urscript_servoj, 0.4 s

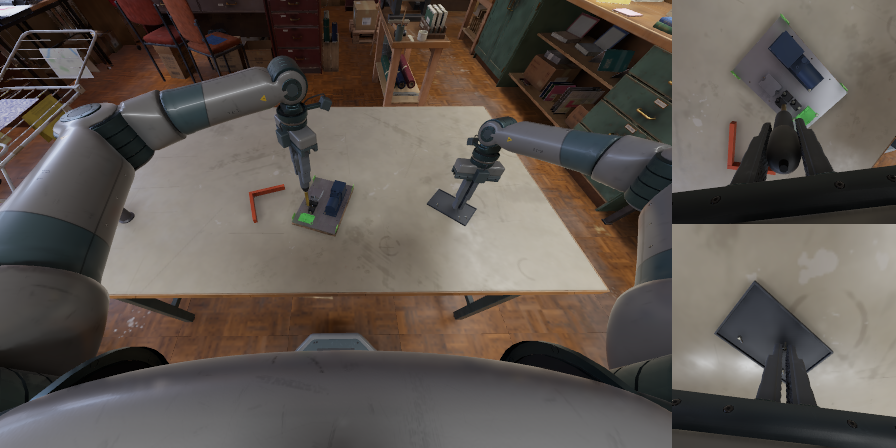R joints 80 51 -100 76 -86 81 32, 611 -438 23, -20 3 -98, -13 -99 0, 7. L joints 82 26 -82 96 -97 96 14, 620 94 167, 0 0 -100, -82 -57 0, 34. Torso joints 695. Base. Head -1 56. Camera 125 -2 647, 55 0 -84, -1 -100 0
servoj([1.3887, 0.8883, -1.7474, 1.3195, -1.4956, 1.4068, 0.5526]) # right
rq_move(242) # right
servoj([1.4347, 0.4472, -1.4311, 1.6710, -1.6898, 1.6677, 0.2403]) # left
rq_move(187) # left
set_torso([0.695])
set_base([0.000, 0.000, 0.0000])
set_head([-0.0094, 0.9860])

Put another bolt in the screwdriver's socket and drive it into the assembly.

servoj([1.3797, 0.8817, -1.7486, 1.3126, -1.4930, 1.4065, 0.5518]) # right
rq_move(228) # right
servoj([1.4296, 0.4479, -1.4343, 1.6721, -1.6962, 1.6623, 0.2398]) # left
rq_move(206) # left
set_head([-0.0114, 0.9860])
